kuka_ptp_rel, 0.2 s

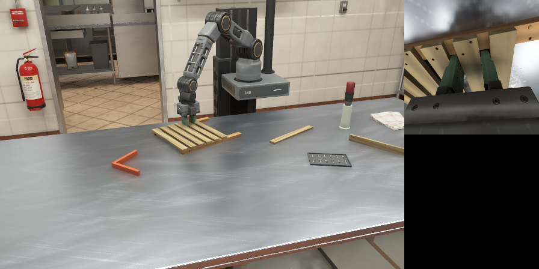R joints 55 52 91 -1 38 -73, 345 -408 26, -1 0 -100, -33 94 0, 29. Torso joints 496. Base. Camera 1879 -716 638, -89 22 -40, 25 97 -2

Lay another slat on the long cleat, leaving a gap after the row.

PTP_REL {A1 0.97, A2 -0.89, A3 0.94, A4 0.01, A5 -0.08, A6 -0.97}
